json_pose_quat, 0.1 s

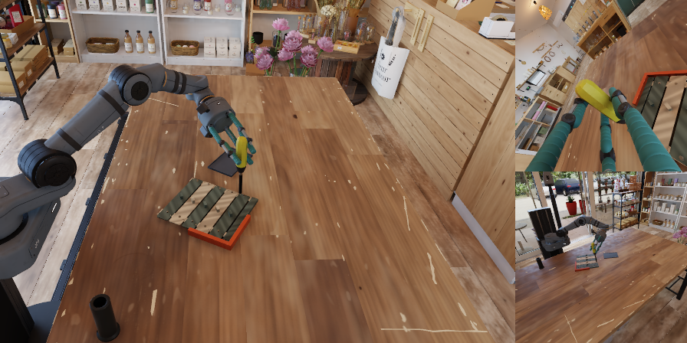R 679 180 174, 48 -82 -32, -87 -49 -7, 45. Base. Camera 590 -722 802, 11 79 -60, 99 -9 6
{"arm": {"position": [0.679, 0.180, 0.174], "rotation": [0.270, 0.690, -0.428, 0.518], "gripper": 0.045}, "base": [0.000, 0.000, 0.000]}

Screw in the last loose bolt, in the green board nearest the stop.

{"arm": {"position": [0.688, 0.185, 0.176], "rotation": [0.290, 0.687, -0.408, 0.527], "gripper": 0.030}}
